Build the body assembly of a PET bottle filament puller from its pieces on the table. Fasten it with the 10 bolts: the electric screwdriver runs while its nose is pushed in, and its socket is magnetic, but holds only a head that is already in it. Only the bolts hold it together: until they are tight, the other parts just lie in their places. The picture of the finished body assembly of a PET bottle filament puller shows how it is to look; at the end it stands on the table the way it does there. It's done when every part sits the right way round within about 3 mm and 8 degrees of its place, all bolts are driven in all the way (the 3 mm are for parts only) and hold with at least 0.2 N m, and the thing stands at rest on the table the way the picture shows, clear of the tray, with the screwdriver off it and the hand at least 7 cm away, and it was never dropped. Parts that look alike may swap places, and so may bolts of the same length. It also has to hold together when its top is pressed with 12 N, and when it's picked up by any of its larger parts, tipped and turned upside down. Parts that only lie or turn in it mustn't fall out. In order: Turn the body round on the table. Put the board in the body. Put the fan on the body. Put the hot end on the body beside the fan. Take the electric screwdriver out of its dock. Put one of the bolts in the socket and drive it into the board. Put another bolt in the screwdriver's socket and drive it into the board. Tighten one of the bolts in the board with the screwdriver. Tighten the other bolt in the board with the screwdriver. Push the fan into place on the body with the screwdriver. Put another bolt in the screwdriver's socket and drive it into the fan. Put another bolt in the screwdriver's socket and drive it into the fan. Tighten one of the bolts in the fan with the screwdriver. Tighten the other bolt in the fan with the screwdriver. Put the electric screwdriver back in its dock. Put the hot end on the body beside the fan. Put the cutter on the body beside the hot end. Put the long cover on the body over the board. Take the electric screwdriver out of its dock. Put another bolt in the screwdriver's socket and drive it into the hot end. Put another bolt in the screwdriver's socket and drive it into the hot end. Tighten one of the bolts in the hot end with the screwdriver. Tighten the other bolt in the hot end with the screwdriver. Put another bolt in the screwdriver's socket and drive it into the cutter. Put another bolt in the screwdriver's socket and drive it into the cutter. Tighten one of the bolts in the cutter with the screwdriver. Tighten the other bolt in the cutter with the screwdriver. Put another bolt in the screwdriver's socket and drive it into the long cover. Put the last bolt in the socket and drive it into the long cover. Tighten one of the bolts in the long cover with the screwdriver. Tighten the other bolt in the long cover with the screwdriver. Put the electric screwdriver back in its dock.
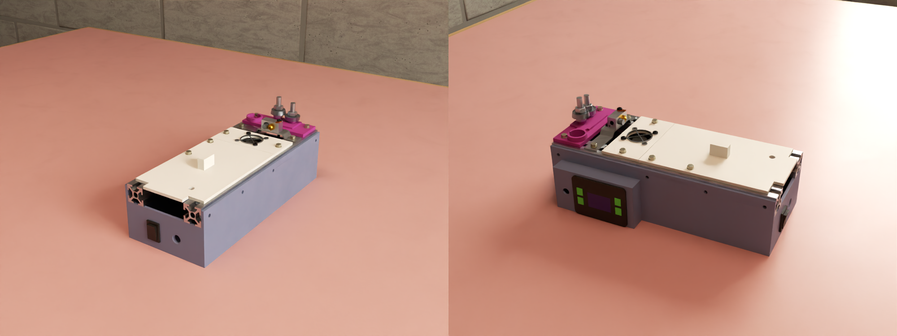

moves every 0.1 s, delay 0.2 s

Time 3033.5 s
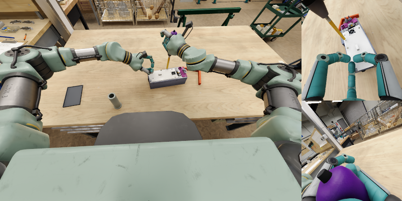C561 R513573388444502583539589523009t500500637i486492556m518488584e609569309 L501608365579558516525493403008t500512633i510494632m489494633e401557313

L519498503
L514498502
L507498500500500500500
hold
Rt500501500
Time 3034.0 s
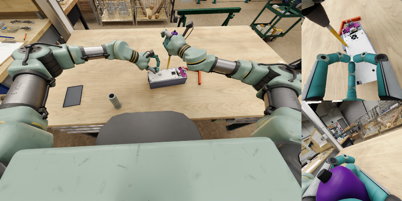C561 R513573388444502583539589523009t500500636i486492556m518488584e609569309 L509608367579559516525493403008t500512633i510494632m489494633e406557316

hold
hold
hold
hold
hold
hold
L500498499
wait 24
Rt500502499
hold
hold
hold
R499498499
R499500499
hold
R499501498
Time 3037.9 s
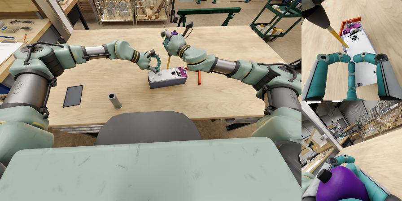C561 R513573388444502583539589523009t500500636i486492556m518488584e609569309 L510607367579559516525493403008t500512633i510494632m489494633e407557317

R499500498
R499501498
R499500499
R499500499
R499500500
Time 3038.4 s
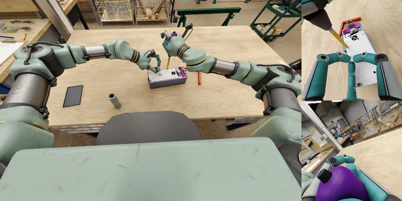C561 R513574388444502583539589523009t500500636i486492556m518488584e609570309 L510607367579559516525493403008t500512633i510494632m489494633e407557317

R499500500
R499500500
hold
R499501500
hold
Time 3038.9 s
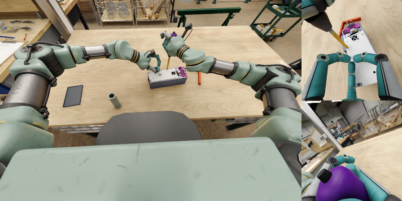C561 R512574389444503583539589523009t500500636i486492556m518488584e609570310 L510607367579559516525493403008t500512633i510494632m489494633e407557317

R499502500
R499502499
R499502499
R499502499
R499502499501500500500
hold
R499502498
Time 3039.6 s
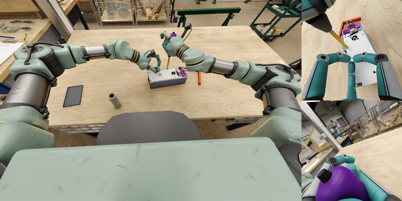C561 R512575389445504583540589522009t500500636i486492556m518488584e608570310 L510607367579559516525493403008t500512633i510494632m489494633e407557317

hold
hold
R499502500
hold
hold
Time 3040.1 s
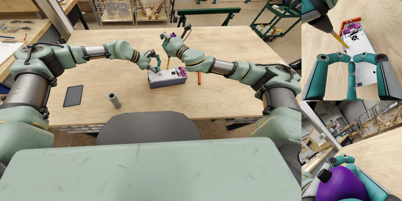C561 R512576389445504583540589522009t500500636i486492556m518488584e608570310 L510607367579559516525493403008t500512633i510494632m489494633e407557317

hold
hold
R499501499
hold
hold
R500502499
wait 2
